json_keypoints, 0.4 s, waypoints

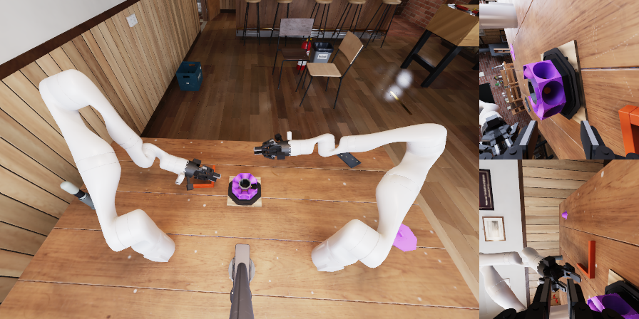R 488 -63 166, 0 98 -18, 0 -18 -98, 18. L 369 150 94, 1 -87 -49, 18 49 -85, 49. Camera -85 4 819, 62 3 -79, 5 -100 0
{"right": {"points": [487.9, -181.4, 187.4, 487.6, -60.0, 184.8, 487.5, -66.6, 147.6]}, "left": {"points": [368.5, 254.6, 153.8, 375.6, 167.0, 65.2, 363.2, 133.6, 123.8]}}

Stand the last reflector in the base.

{"right": {"points": [487.0, -168.0, 184.3, 487.4, -46.5, 181.7, 487.3, -53.2, 144.4]}, "left": {"points": [412.2, 323.9, 174.0, 435.9, 259.4, 66.4, 388.9, 210.1, 121.0]}}
